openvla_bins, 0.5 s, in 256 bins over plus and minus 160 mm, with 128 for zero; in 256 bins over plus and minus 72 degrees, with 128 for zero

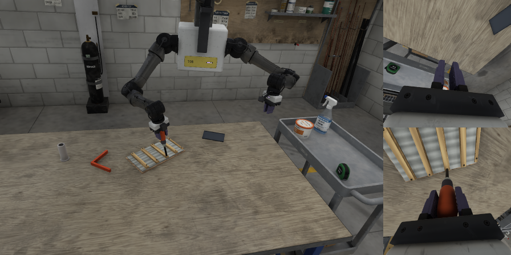R -165 39 1358, 9 76 65, 72 -50 48, 35. L 427 -96 1377, -7 84 54, -49 -50 72, 14. Base. Camera 969, 6 -84 -54

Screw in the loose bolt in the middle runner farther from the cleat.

113 131 114 139 135 119 0 128 128 128 128 128 128 38 128 128 128
